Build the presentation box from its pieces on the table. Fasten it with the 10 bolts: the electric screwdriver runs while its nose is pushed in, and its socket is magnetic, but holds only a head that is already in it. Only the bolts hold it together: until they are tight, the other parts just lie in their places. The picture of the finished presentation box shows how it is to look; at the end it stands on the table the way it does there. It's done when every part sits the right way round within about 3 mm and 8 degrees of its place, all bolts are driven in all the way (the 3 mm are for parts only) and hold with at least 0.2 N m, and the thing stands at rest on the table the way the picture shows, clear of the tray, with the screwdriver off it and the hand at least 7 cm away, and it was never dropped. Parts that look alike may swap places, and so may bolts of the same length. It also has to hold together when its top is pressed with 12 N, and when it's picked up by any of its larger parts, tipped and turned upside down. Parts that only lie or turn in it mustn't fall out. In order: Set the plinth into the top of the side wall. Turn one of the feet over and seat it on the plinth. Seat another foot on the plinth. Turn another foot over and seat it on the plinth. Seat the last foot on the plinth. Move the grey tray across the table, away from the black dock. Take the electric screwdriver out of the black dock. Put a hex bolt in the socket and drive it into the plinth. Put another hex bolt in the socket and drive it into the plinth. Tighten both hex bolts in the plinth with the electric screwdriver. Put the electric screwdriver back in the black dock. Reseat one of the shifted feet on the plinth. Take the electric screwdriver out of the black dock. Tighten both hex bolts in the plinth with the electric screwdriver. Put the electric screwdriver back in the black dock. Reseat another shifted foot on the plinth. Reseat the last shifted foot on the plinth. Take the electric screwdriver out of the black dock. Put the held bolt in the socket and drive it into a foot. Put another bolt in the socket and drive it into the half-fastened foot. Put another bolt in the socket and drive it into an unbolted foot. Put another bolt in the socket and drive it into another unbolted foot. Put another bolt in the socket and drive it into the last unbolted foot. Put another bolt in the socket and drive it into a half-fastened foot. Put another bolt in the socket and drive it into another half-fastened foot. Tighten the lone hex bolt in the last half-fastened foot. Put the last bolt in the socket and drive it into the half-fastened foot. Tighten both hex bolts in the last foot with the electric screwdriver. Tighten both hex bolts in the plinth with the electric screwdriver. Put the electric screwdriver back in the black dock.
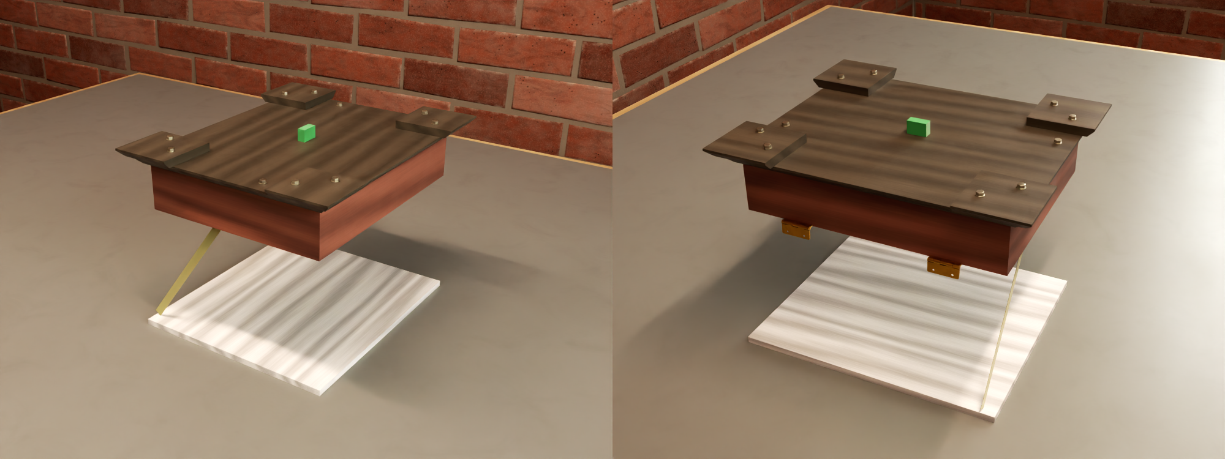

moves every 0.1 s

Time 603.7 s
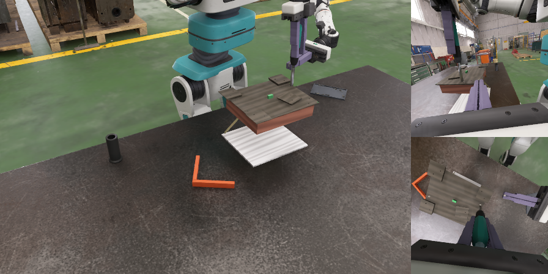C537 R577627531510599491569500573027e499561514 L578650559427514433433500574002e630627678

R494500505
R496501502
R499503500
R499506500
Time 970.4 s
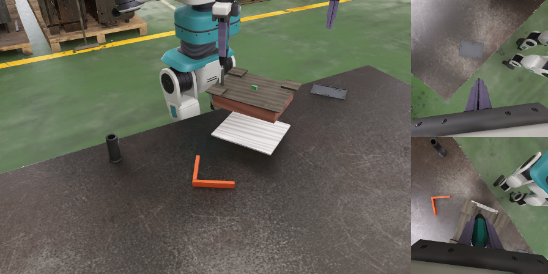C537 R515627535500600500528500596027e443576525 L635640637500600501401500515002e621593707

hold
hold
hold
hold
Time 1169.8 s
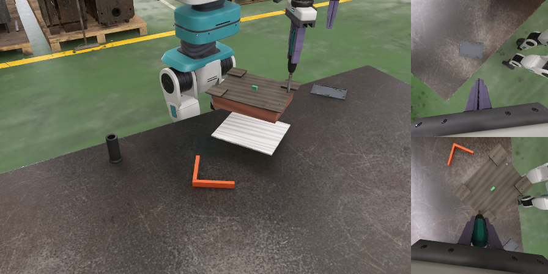C537 R572627522499600499484501599027e499559540 L634640637500600501401500515002e621593707

hold
hold
R500501500
hold
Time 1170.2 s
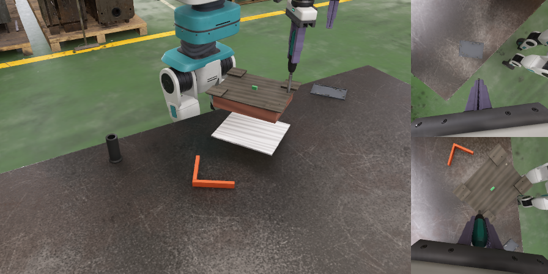C537 R572627522499600500484500599027e499559540 L635640637500600501401500515002e621593707

hold
hold
hold
hold
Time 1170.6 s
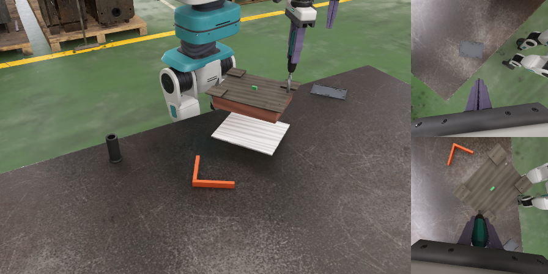C537 R571627522499600500484500599026e499559540 L634640637500600501401500515002e621593707

R501501500
hold
hold
hold
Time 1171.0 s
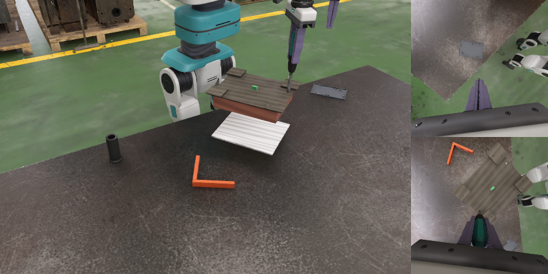C537 R572627523499600499484501599027e499559540 L635640637500600501401500515002e621593707

hold
hold
R500500500
hold
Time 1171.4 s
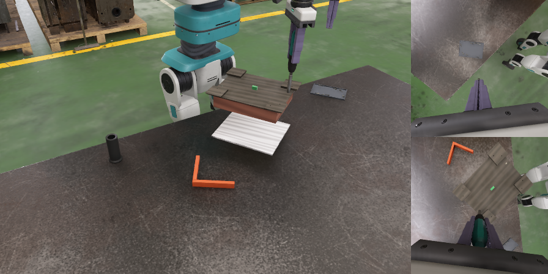C537 R572627523500600500484500599027e498559540 L635640637500600501401500515002e621593707

hold
hold
hold
R500499500500500500490
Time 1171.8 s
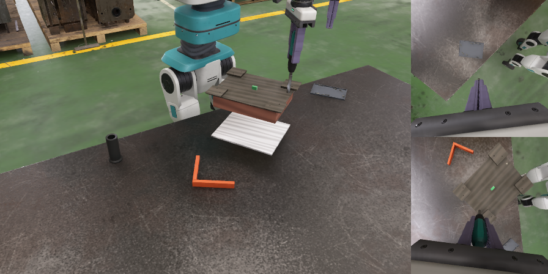C537 R572627522500600500484500599027e498559540 L635640637500600501401500515002e621593707

R500498500500500500490
R500496500500500500490
R501493500500500501490
R500488501500500500500
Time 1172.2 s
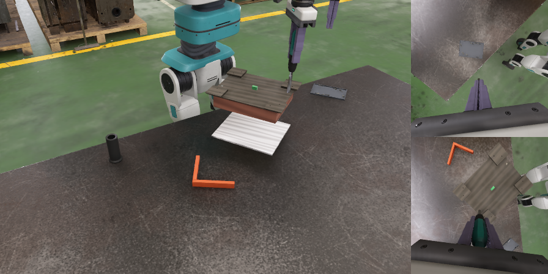C537 R572626522500600500484500599027e499559540 L635640637500600501401500515002e621593707

R499486501
R498485501500495500500
R497486502500489500500
R494489503500479500500
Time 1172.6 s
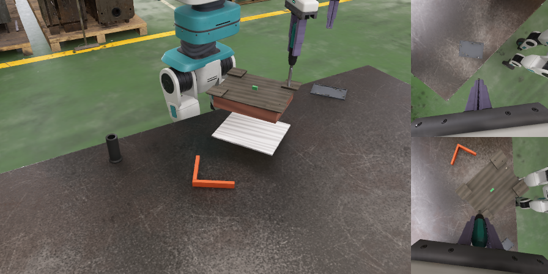C537 R571620523500600500476500597027e498556541 L635640637500600501401500515002e621593707

R490493503500469500500
R487496502500461500500
R485498503500456500500
R485499504500453500500
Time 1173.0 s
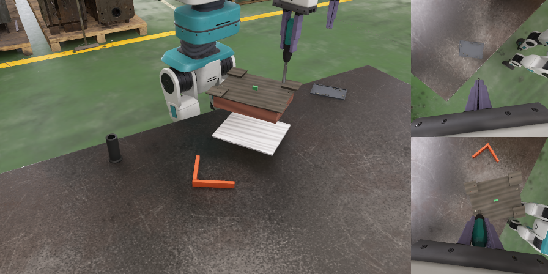C537 R565618524500600500427500568027e492555537 L635640637500600501401500515002e621593707

R485499505501452500500
R484500504501453500500
R485500503500453500500
R485500503500453500500e485501493
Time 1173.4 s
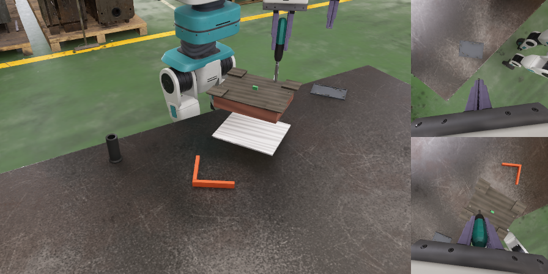C537 R559618525501600500400501502027e484557533 L635640637500600501401500515002e621593707

R485500503500453500500
R485499503500452500500
R485499504500452500500
R485499505501453500500
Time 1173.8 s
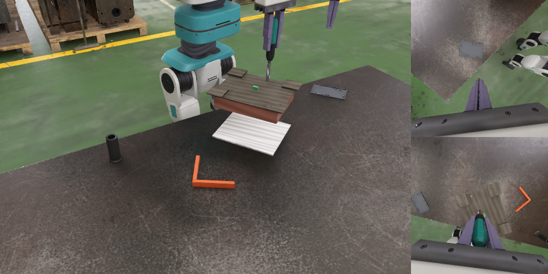C537 R552618527500600500424501435027e477559530 L635640637500600501401500515002e621593707

R485499504500453501500
R485499503500452500500
R485498504501452500500e486503496
R485499504501453500500
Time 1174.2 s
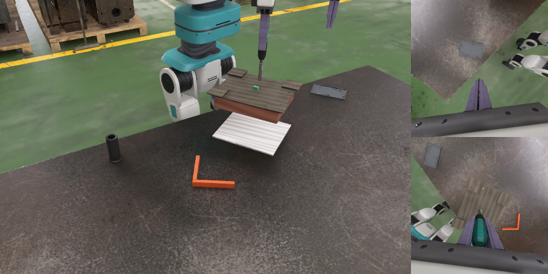C537 R545618528500600501487501401027e471561528 L635640637500600501401500515002e621593707

R486499504500453500500
R485500504500452500500
R485499503500452500500
R484499503500453500500e486503498
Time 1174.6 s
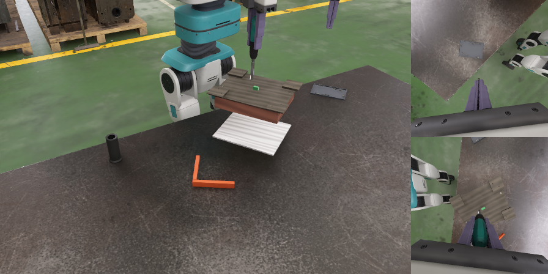C537 R539618530500600500557500418027e465564526 L635640637500600501401500515002e621593707

R484499504500453501500
R485499504500452501500
R486500504500452500500
R485500504501453500500
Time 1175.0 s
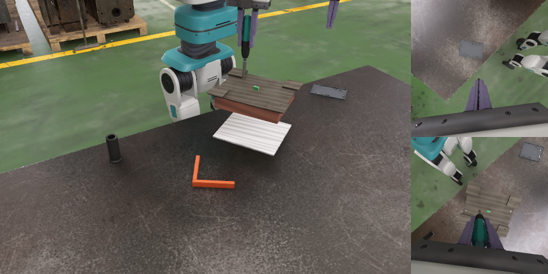C537 R533618531500600500597500477027e459567525 L635640637500600501401500515002e621593707

R485499504500453500500e488504499
R486499504500452500500
R486499504500452501500
R486500504500453501500
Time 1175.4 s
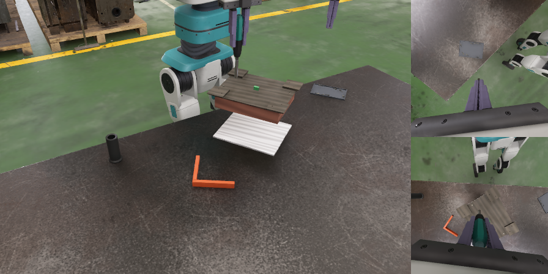C537 R526618533500600500588500548027e454569524 L635640637500600501401500515002e621593707

R487500504500453500500e488504500
R487502504500456500500
R488504503500461500500
R490509502500470501500
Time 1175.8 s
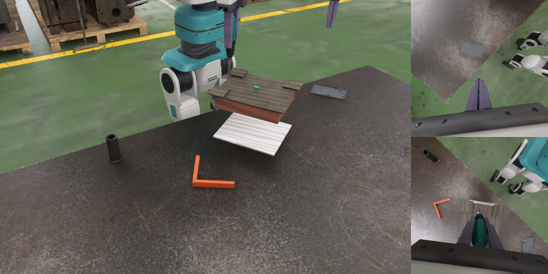C537 R520620535500600500540500592027e448572524 L635640637500600501401500515002e621593707

R494512501500480501500
R497511501500490500500
R499508501
R500503500
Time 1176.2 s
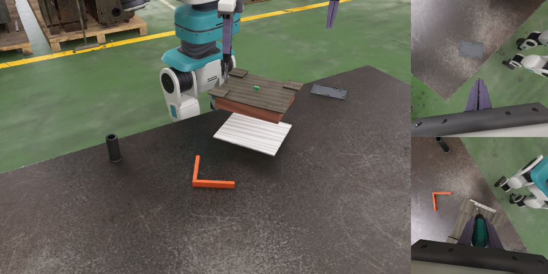C537 R518625536500600500521500598027e446575524 L635640637500600501401500515002e621593707

hold
hold
hold
hold
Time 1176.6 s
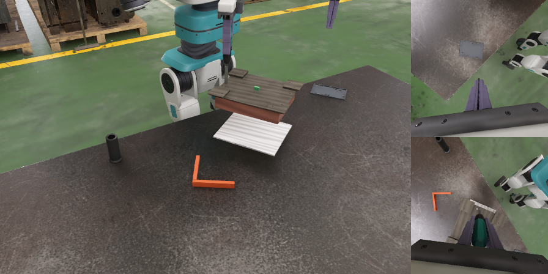C537 R519625535500600500522500598027e446575524 L635640637500600501401500515002e621593707

hold
hold
hold
hold
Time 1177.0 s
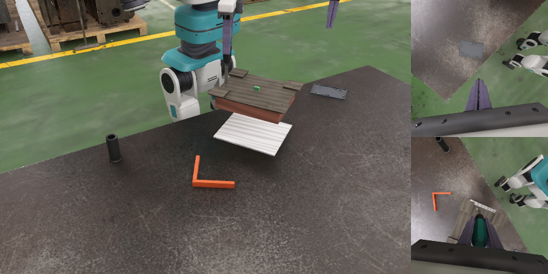C537 R519625535500600500522500598027e446575524 L635640637500600501401500515002e621593707

hold
hold
hold
hold
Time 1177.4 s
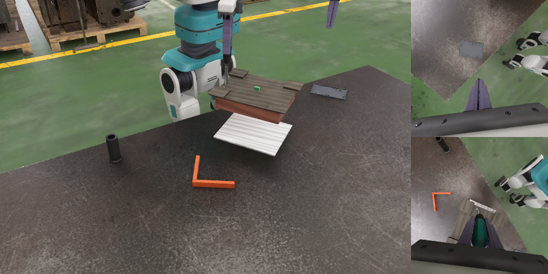C537 R519625535500600500522500598027e446575524 L635640637500600501401500515002e621593707

hold
hold
hold
hold
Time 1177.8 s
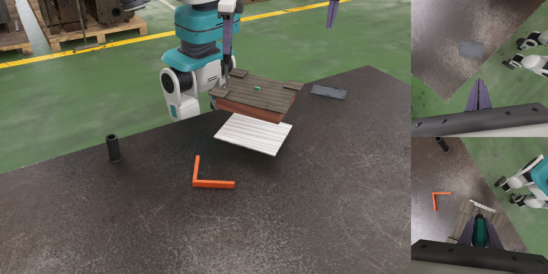C537 R519625535500600500522500598027e446575524 L635640637500600501401500515002e621593707

hold
hold
hold
R500500500
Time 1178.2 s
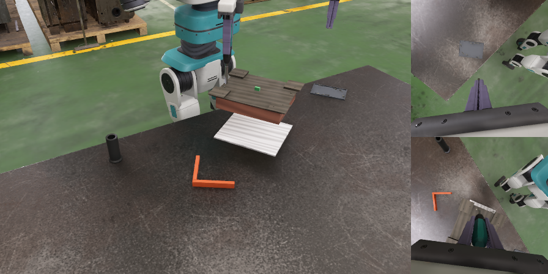C537 R519625535500600500522500598027e446575524 L635640637500600501401500515002e621593707

hold
R500500500
R499500500
R499500499
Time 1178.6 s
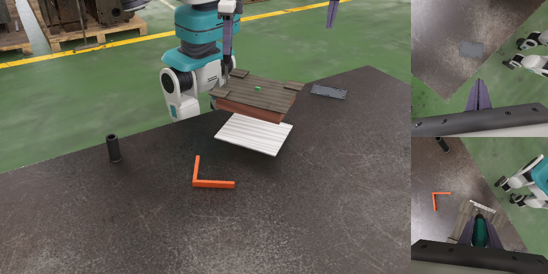C537 R518625535500600500522500598027e446575524 L635640637500600501401500515002e621593707

R498499498
R498499497
R498500497
R498500497
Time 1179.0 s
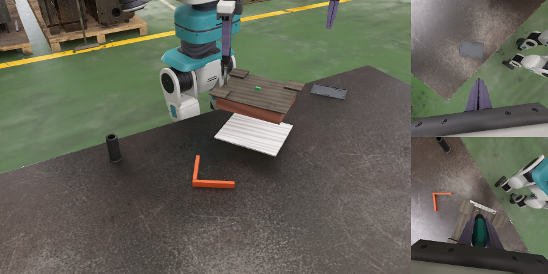C537 R518625534500600500522500598027e445576524 L635640637500600501401500515002e621593707

R498499497
R499499497
R499499498
hold
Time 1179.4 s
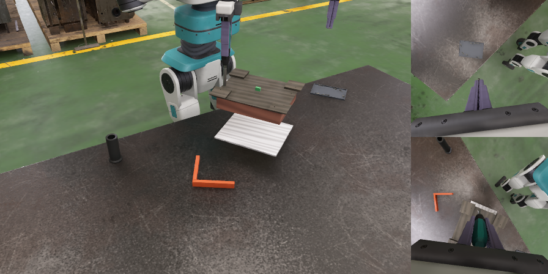C537 R517625533500600500522500598027e445576524 L635640637500600501401500515002e621593707

hold
hold
hold
hold
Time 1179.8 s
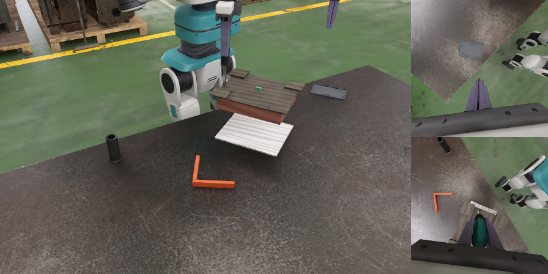C537 R517625533500600500522500598027e444576524 L635640637500600501401500515002e621593707

R500500500
R500501500
R501503500500501500500
R501503500500509500500
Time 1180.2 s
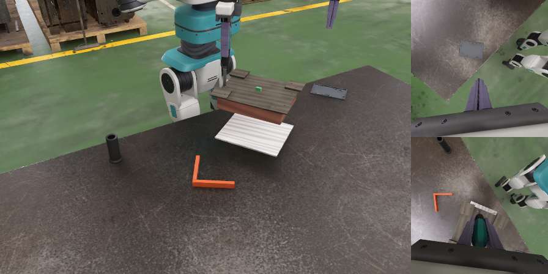C537 R517626533500600500522500597027e444576524 L635640637500600501401500515002e621593707

R500502500500519500500e499497501
R499503500500524500500
R499502500500525500500
R498502499500525500500
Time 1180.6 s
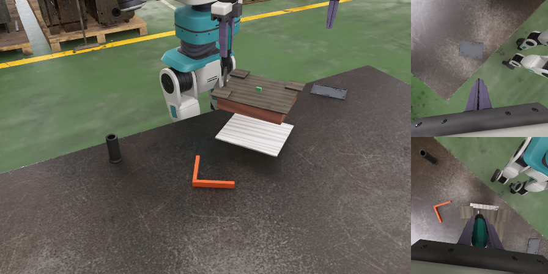C537 R517626533501600499553500585027e444575525 L635640637500600501401500515002e621594707

R498502499500525501500
R499502498500526501500
R499502498500526501500
R499502498500525501500e499496500
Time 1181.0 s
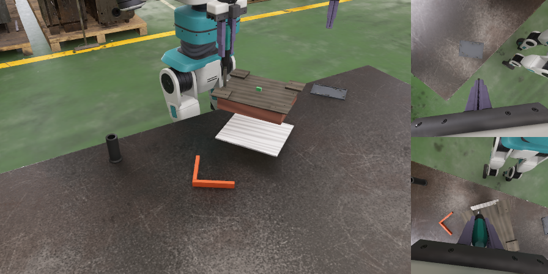C537 R517626532500600500581500559027e444575525 L635640637500600501401500515002e621594707

R499502499500525500500
R499502499500526500500
R499502500500525501500
R499502500500521501500
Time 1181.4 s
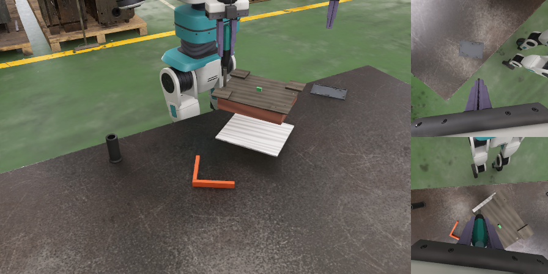C537 R517626532500600500597500525027e444574525 L635640637500600501401500515002e621593707

R499502500500516501500
R498502500500509500500
hold
hold
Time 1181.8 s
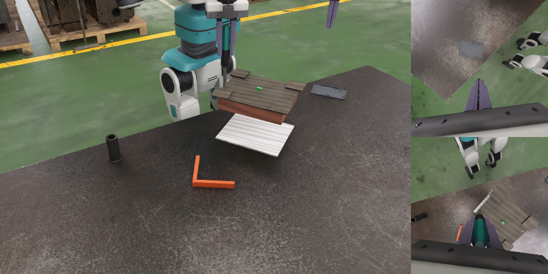C537 R517627532500600500600500510027e443574525 L635640637500600501401500515002e621593707

hold
hold
R500500500500505500500
R500500500500524500500
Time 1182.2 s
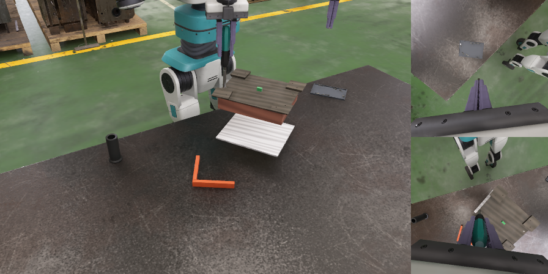C537 R517627532500600500600500507027e443574525 L635640637500600501401500515002e621593707

R499500500500542500500e499495501
R499500500500550500500
R500500500500551500500
R500500500500551500500
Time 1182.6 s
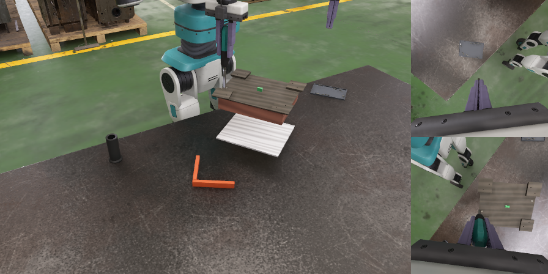C537 R517627532500600500580500440027e443573525 L635640637500600501401500515002e621592707

R499500500500551500500e498495502
R499500500500551500500
R499500500500552500500
R499500501500552500500
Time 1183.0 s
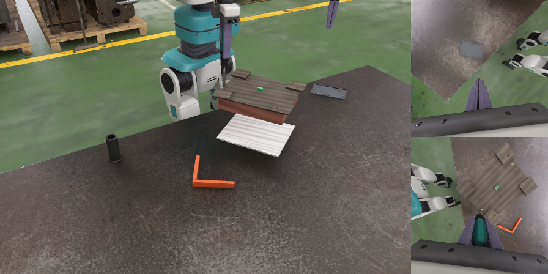C537 R516627532500600500514500401027e442571526 L635640637500600501401500515002e621593707

R499500502500551500500e498494502
R500500501500551500500
R500500501500551500500
R500500501500551500500
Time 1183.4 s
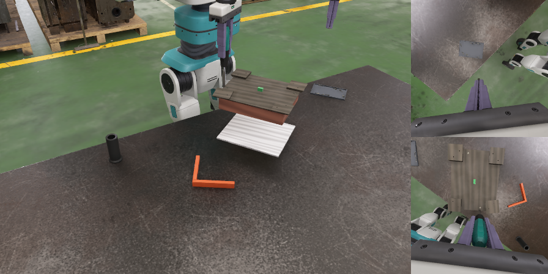C537 R516627533500600500440500420027e442569526 L635640637500600501401500515002e621593707

R500500501500551500500
R501500501500551500500e500494501
R501500500500551500500
R501500500500551500500
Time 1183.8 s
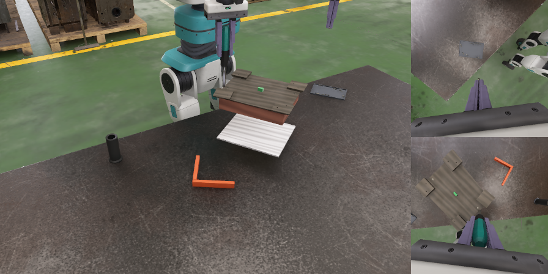C537 R516627533501600500401501485027e441567526 L635640637500600501401500515002e621593707

R501500500500552500500e501494502
R501500500500552500500
R501500500500551500500
R501500499500551500500
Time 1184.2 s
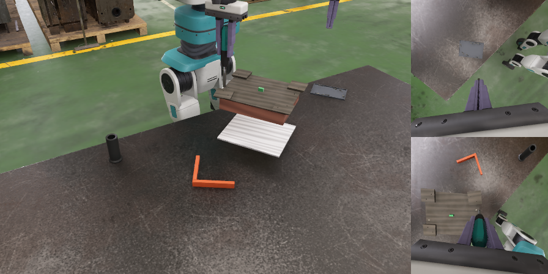C537 R516627533501600500420501560027e441565527 L635640637500600501401500515002e621593707

R501500499500546500500
R500500499500527500500e501495501
R500500500500509500500
R500500500
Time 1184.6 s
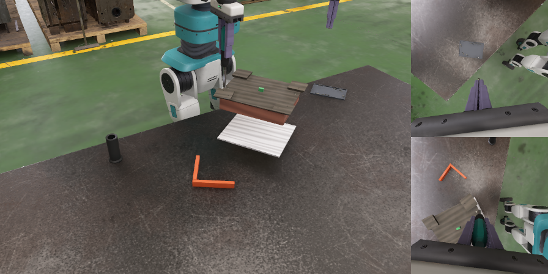C537 R517627533501600499454501589027e442564527 L635640637500600501401500515002e621593707

hold
hold
hold
hold
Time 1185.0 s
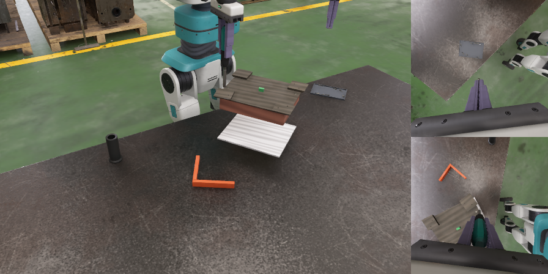C537 R517627533501600499453501589027e442564527 L635640637500600501401500515002e621593707

hold
hold
hold
hold
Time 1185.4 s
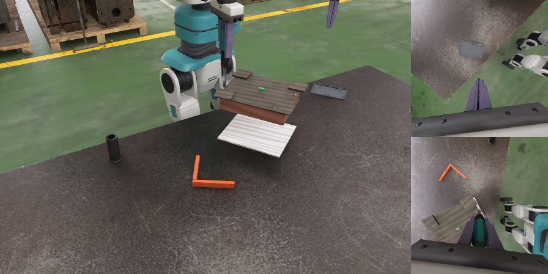C537 R517627533501600499453501588027e442564527 L635640637500600501401500515002e621593707

hold
hold
hold
hold
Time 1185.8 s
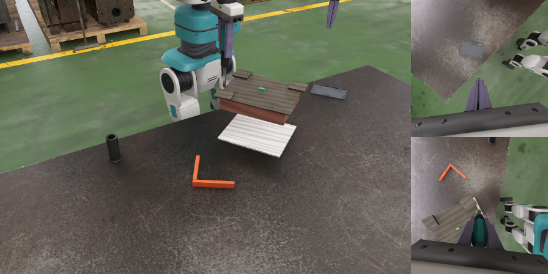C537 R517627533501600499453501588027e442564527 L635640637500600501401500515002e621593707

hold
hold
hold
hold
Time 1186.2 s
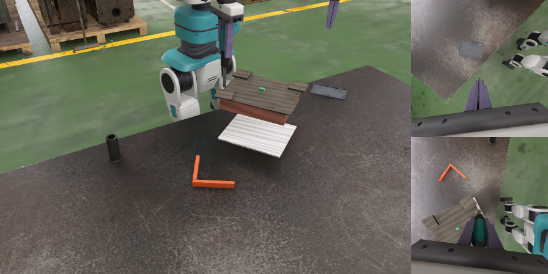C537 R517627533501600499453501588027e442564527 L635640637500600501401500515002e621593707

hold
hold
hold
hold
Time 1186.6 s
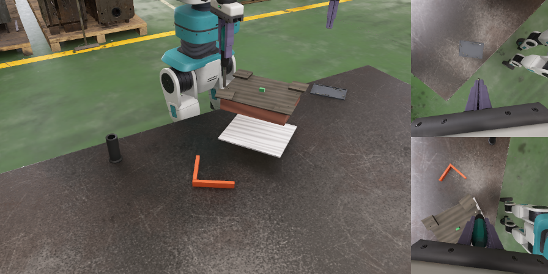C537 R517627533501600499453501588027e441564527 L635640637500600501401500515002e621593707

hold
hold
hold
hold
